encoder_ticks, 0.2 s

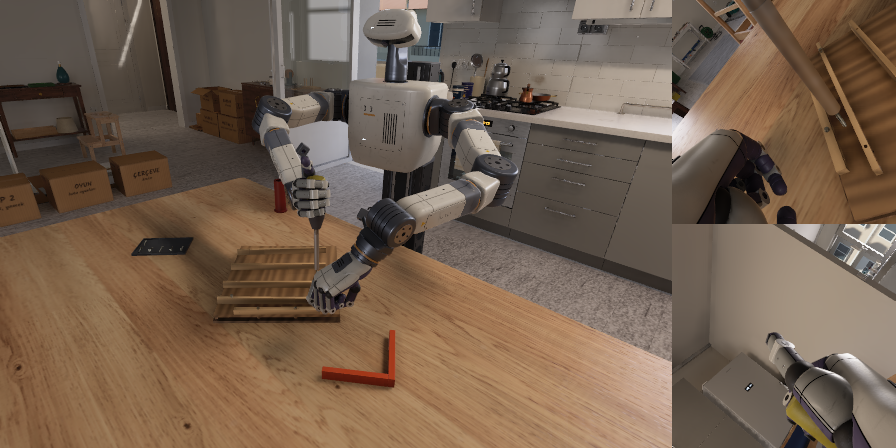R joints 92 0 -119 64 -61 -44 -105, 677 217 309, 3 97 23, 97 -8 23, 0, tips 68 94 79, 22 50 89, 5 45 85, -11 42 81, -29 47 76. L joints 74 36 -75 58 91 -53 -25, 723 240 62, 0 0 -100, -76 65 0, 3, tips 17 -34 107, 19 -60 108, 6 -43 74, -10 -40 66, -21 -39 60. Torso joints 610. Base. Camera 1247 609 564, -74 -52 -43, -58 82 1
3098,2044,696,2771,1356,1543,850,0,68,94,79,22,50,89,5,45,85,-11,42,81,-29,47,76,2887,2460,1199,2706,3082,1441,1759,3,17,-34,107,19,-60,108,6,-43,74,-10,-40,66,-21,-39,60,610,0,0,2048

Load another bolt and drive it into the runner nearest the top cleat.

3101,2045,696,2774,1358,1546,847,0,65,95,81,22,49,85,5,45,79,-11,41,75,-29,47,75,2887,2461,1198,2708,3081,1442,1760,3,17,-34,107,18,-60,108,6,-44,74,-10,-40,66,-21,-39,60,610,0,0,2048
